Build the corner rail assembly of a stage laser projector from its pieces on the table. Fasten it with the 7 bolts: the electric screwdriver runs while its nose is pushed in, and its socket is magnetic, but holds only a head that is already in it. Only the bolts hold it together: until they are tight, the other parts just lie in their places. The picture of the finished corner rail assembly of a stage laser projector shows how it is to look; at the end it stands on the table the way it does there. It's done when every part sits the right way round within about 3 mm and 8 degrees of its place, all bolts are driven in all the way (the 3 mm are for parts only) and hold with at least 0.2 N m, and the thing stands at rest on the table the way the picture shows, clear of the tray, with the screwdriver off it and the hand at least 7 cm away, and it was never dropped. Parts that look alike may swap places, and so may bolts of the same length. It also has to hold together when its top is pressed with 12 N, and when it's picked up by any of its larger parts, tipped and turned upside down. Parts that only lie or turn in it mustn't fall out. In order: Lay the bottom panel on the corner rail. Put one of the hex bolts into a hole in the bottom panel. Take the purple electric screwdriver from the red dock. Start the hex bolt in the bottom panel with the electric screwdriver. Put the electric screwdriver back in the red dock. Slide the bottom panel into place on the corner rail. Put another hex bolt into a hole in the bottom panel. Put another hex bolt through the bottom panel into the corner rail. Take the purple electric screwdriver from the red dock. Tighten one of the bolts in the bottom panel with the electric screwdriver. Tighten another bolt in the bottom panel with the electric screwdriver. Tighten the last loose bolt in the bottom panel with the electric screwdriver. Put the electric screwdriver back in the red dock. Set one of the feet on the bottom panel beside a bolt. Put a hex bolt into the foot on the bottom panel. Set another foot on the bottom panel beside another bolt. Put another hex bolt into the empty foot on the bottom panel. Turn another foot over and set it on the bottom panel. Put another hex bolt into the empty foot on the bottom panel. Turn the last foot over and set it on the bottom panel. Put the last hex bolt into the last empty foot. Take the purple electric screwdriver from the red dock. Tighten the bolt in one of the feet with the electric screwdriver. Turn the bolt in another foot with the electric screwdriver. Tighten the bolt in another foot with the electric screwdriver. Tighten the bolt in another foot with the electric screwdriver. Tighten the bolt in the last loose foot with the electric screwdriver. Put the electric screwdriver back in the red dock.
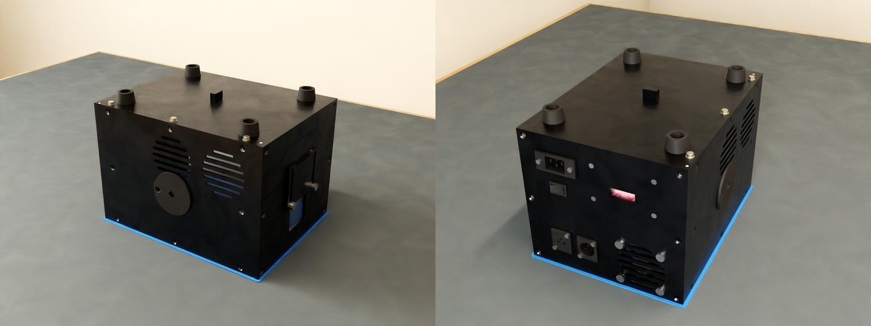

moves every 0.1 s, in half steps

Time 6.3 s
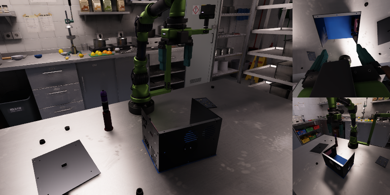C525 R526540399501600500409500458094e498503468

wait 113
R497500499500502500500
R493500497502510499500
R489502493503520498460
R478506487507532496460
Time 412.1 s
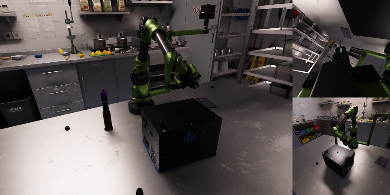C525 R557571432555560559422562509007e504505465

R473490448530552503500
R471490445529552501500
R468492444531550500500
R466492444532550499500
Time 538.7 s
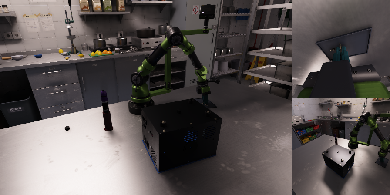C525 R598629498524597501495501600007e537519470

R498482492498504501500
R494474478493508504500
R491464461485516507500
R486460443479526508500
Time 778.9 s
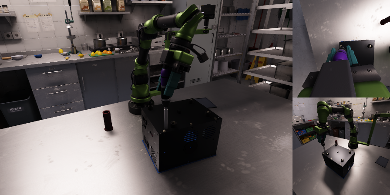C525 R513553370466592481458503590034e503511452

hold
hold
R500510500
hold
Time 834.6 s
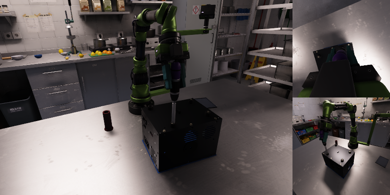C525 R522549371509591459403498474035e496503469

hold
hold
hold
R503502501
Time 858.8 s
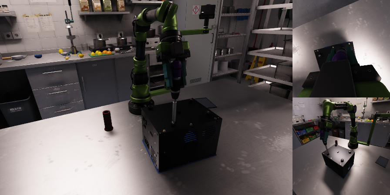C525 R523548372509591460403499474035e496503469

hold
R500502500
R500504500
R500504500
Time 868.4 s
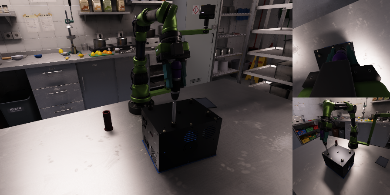C525 R523549372509591460403499474035e496503469

hold
hold
R500502500
R500504500
R500508500
R500510500
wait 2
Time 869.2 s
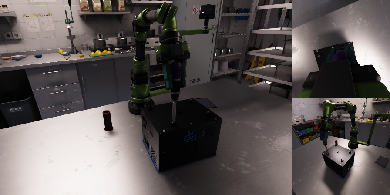C525 R523549372510591460403499474035e496503469

hold
hold
hold
hold
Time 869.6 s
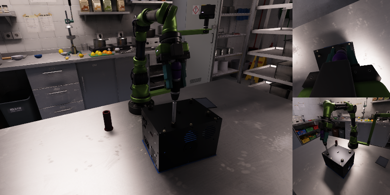C525 R523549372510591459403499474035e496503469

hold
R500502500
R500500500
hold
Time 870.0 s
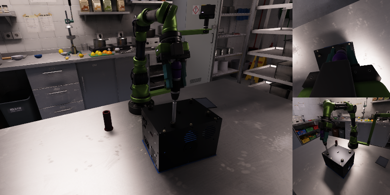C525 R523549372510591460403499474035e496503469

R500502500
hold
hold
hold
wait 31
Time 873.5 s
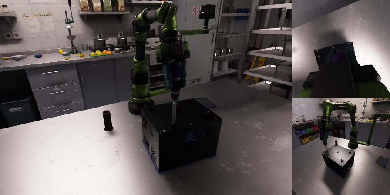C525 R523549372510591460403499474035e496503469

hold
hold
hold
hold
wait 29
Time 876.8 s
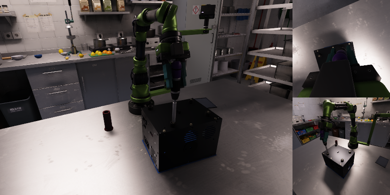C525 R523549372510591460403499474035e496503469

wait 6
R500502500
hold
R500500500
hold
R500498500
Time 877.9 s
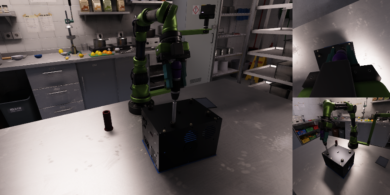C525 R523549372509591460403499474035e496503469

R499498498
hold
hold
R497498499
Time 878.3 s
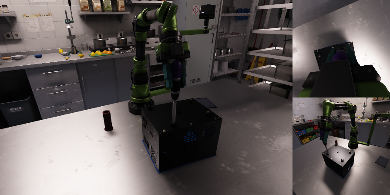C525 R523549371510591460403499474035e496503468

R497496499
hold
R500494500
R500492500
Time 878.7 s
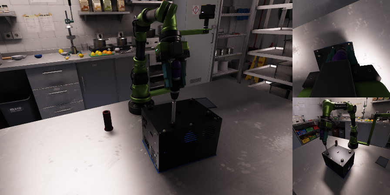C525 R522548371509591460403499474035e496503468

R500490500
R498490501
R494488501
R486488504
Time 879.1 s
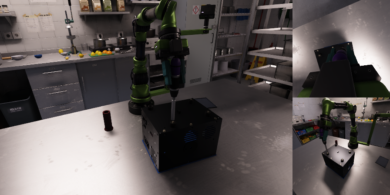C525 R522546371509591460403499474035e496503468

R483488506
R479492508
R477494509
R481498507502500499500
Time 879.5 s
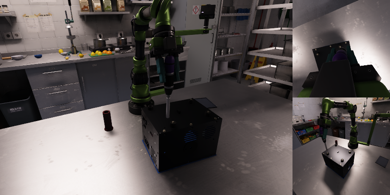C525 R517545373510591460403499474035e494502471

R484500505
hold
R497498502
hold
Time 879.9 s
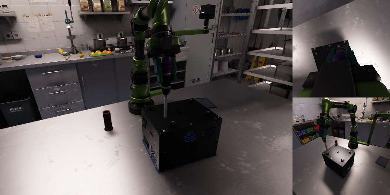C525 R515545373510591461403499474035e494502471

hold
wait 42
R503500498
R510500497
R519504493
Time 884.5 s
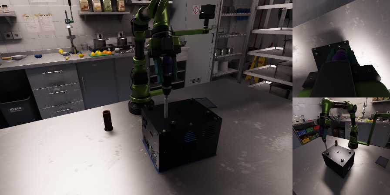C525 R516545373510591461403499474035e494502471

R525506492
R527508491
R524506493
R514508496
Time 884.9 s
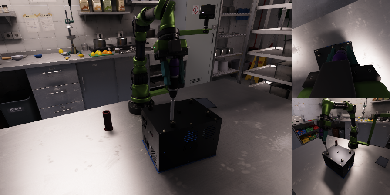C525 R521547371510591461403499474035e496503468

R506508499
R502506499
hold
hold
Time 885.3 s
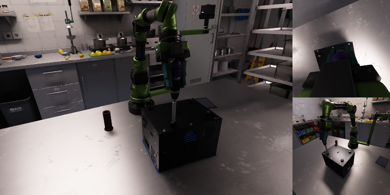C525 R522548371510591461403499474035e496503468

hold
hold
hold
hold
hold
hold
hold
hold
hold
hold
hold
R498500501
hold
hold
R500498500
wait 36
R500500500
hold
R501502502
R500502500
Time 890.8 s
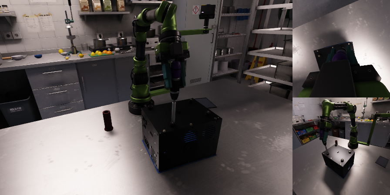C525 R522549371510591461403499474035e496503468

R500502500
hold
hold
hold
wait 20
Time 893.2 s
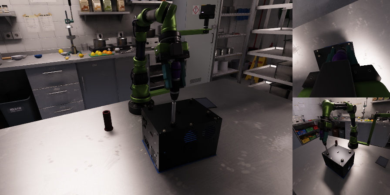C525 R522549371510591461403499474035e496503468

hold
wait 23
R500506500
R500508500
R500508500
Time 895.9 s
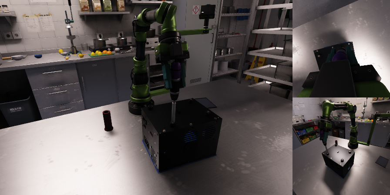C525 R522549371510591460403499474035e496503468

R500508500
R500508500
R500508500500500500500
hold
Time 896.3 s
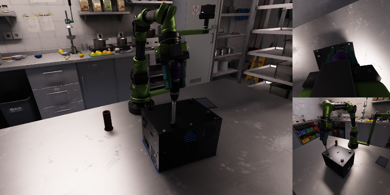C525 R522549371510591460403499474035e496503469

R500506500
hold
R500504500
R499500498
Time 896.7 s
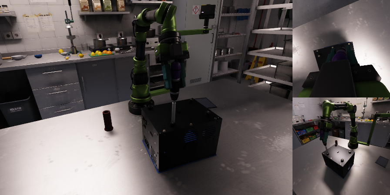C525 R522549371510591460403499474035e496503469

R501500497
hold
hold
hold
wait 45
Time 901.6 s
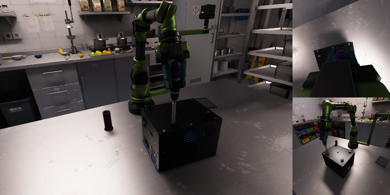C525 R522549371510591460403499474035e496503468

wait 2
R500502500
hold
R498500501
hold
R498502501
hold
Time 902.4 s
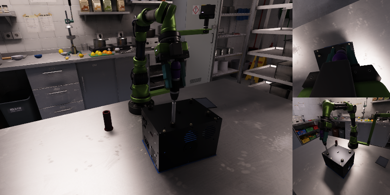C525 R522549371510591460403500474035e496503468

R499504503
R499506503
R499508503
hold
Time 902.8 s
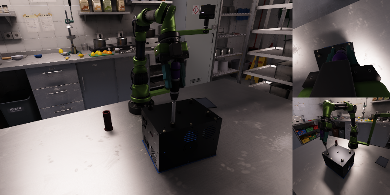C525 R522549372511591459403500474035e495503469

R500508500
hold
hold
hold
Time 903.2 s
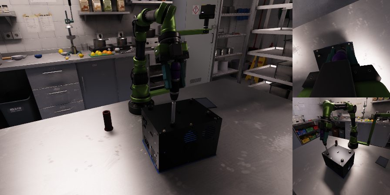C525 R522549371510591460403499474035e495503469

hold
hold
hold
hold
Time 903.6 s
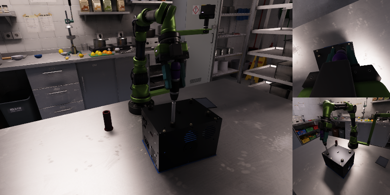C525 R522549371510591460403499474035e496503469

hold
hold
hold
hold
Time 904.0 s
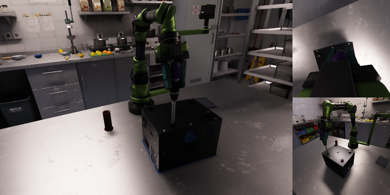C525 R522549371510591460403499474035e496503469

R500504500
R500500500
R500500500
hold
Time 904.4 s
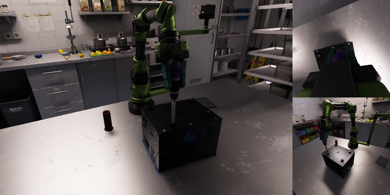C525 R522549372510591460403499474035e496503469

hold
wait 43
R500506500
R500508500
R500508500
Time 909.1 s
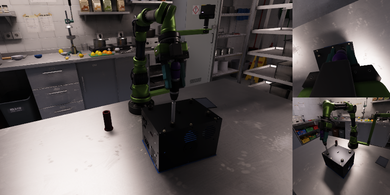C525 R522549372510591460403499474035e496503469

R500510500
hold
hold
R500508500
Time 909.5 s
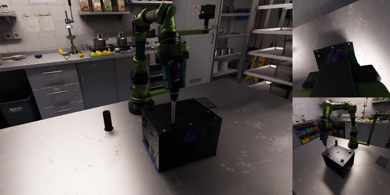C525 R522549371510591460403499474035e495503469

hold
hold
hold
hold
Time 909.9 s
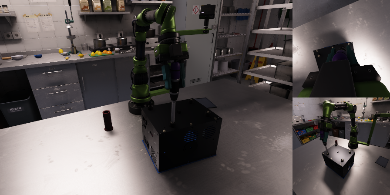C525 R522549371510591460403499474035e495503469

hold
hold
hold
hold
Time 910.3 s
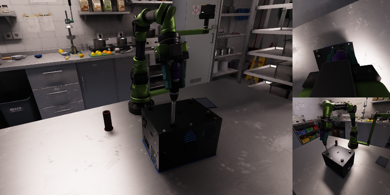C525 R522549371510591460403499474035e495503469

hold
R500502500
R500500500
R502500499
